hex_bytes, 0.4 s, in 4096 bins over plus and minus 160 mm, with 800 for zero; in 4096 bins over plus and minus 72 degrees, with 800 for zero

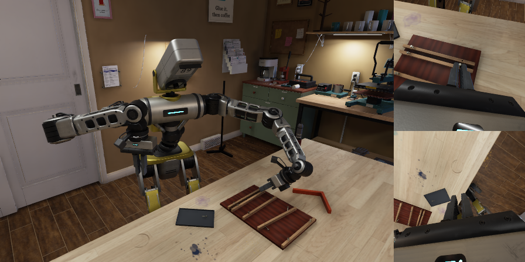R -187 423 721, 0 100 0, -98 0 19, 11. L 298 630 923, -57 72 38, 69 18 70, 6. Base. Camera 679, 0 36 93, 100 0 0

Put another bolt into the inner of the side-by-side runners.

800800800800800800E627B0819858834801832FFF800800800
